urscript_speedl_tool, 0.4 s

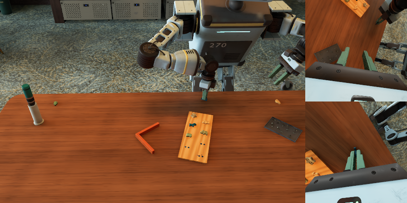R 280 869 1120, 0 100 0, 45 0 89, 6. L 561 679 1008, -51 86 -1, -16 -9 98, 41. Base. Camera 893, 0 63 78, 100 0 0

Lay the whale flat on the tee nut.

speedl(in_tool([-0.032, -0.018, -0.086, -0.08, -0.12, 0.20]), a=5) # right
rq_move(255) # right
speedl(in_tool([0.068, -0.031, 0.110, -0.02, 0.32, 0.25]), a=5) # left
rq_move(134) # left
set_base([0.000, 0.000, 0.000])
